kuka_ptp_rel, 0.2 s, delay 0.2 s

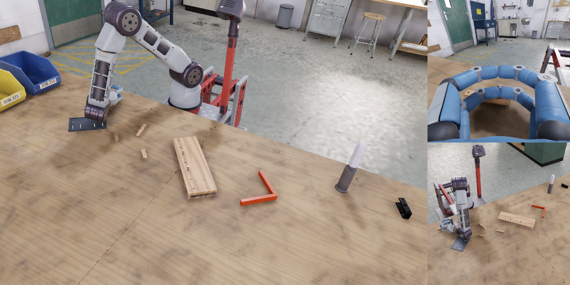R joints 22 42 120 -47 95 -103, 527 -278 45, -90 -42 -11, -42 91 0, 0, tips 18 -6 130, 18 5 130, -18 7 130, -18 -6 130. Torso joints 214. Base. Camera 1561 660 764, -75 -29 -59, -42 90 9

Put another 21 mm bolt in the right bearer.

PTP_REL {A1 0.00, A2 0.06, A3 0.00, A4 0.00, A5 -0.04, A6 0.04}
GRIP(0.4)
